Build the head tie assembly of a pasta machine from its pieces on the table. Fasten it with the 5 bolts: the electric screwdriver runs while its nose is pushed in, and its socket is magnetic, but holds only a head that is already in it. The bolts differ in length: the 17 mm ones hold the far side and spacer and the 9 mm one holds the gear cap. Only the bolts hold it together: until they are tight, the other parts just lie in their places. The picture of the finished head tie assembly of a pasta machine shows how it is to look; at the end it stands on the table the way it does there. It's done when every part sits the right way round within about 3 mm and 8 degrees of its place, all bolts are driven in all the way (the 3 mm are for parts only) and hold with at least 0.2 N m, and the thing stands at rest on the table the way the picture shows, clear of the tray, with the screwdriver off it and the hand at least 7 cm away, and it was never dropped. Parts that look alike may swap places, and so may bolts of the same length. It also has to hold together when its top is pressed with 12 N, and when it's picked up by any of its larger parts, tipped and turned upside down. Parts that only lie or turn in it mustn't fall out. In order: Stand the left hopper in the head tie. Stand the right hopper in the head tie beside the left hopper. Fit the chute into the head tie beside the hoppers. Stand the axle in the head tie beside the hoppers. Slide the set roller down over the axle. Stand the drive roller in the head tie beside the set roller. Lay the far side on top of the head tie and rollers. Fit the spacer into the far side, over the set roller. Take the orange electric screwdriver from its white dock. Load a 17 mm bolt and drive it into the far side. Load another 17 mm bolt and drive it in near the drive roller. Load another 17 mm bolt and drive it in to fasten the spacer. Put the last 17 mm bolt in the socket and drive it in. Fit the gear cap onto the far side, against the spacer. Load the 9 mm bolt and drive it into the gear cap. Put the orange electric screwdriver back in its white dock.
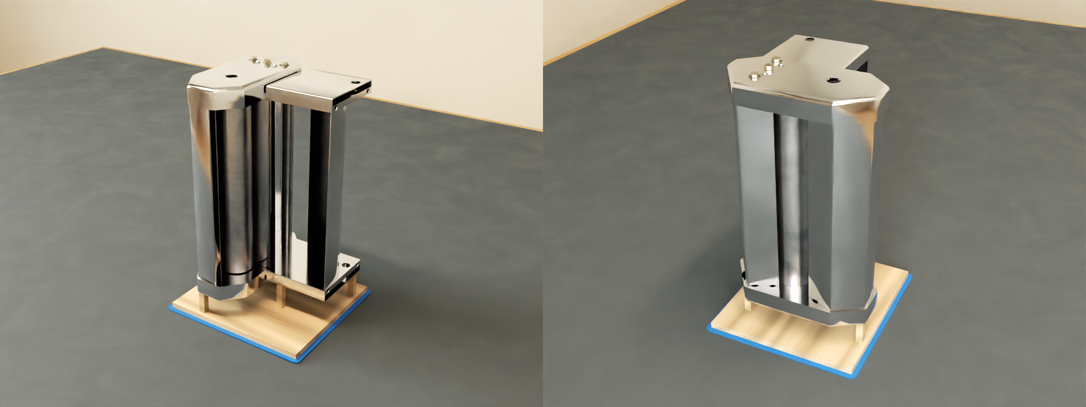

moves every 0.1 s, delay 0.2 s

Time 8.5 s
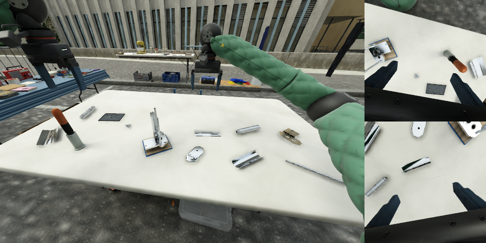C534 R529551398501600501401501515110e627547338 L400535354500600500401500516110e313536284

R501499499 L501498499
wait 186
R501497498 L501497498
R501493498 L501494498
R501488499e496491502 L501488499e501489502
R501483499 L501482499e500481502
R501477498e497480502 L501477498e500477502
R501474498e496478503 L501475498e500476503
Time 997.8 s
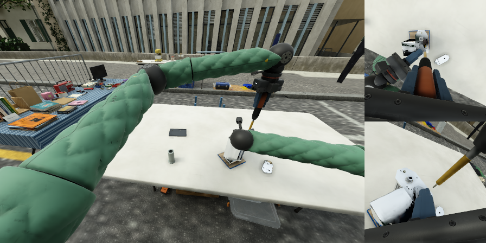C534 R589612380553550569578439484000e673575288 L594568381500600501599500512030e468530368

hold
hold
hold
hold
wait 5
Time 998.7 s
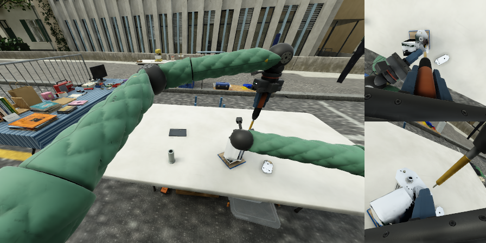C534 R589612380553550569578439484000e673575288 L594568381500600501599500512030e468530368

hold
hold
hold
hold
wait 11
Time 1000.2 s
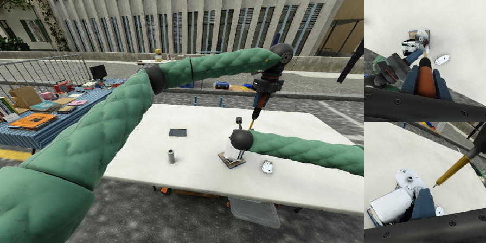C534 R589612380553550569578439484000e673575288 L594568381500600501599500512030e468530368

hold
hold
hold
hold
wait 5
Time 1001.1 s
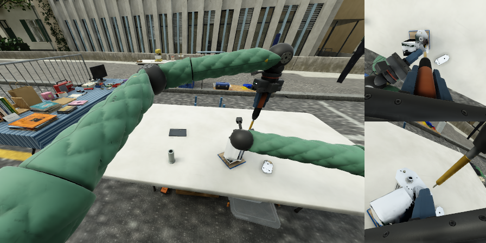C534 R589612380553550569578439484000e673575288 L594568381500600501599500512030e468530368

hold
hold
hold
hold
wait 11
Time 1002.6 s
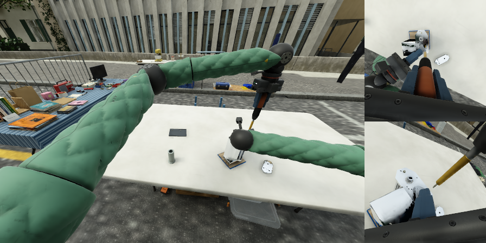C534 R589612380553550569578439484000e673575288 L594568381500600501599500512030e468530368

hold
hold
hold
hold
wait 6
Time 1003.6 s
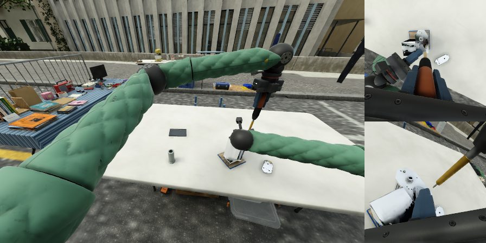C534 R589612380553550569578439484000e673575288 L594568381500600501599500512030e468530368

hold
hold
hold
hold
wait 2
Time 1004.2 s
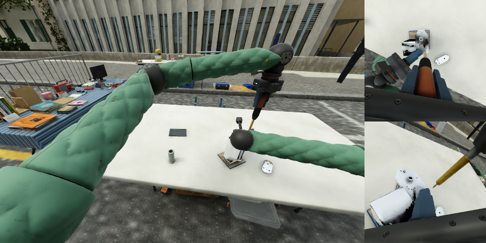C534 R589612380553550569578439484000e673575288 L594568381500600501599500512030e468530368

hold
hold
hold
hold
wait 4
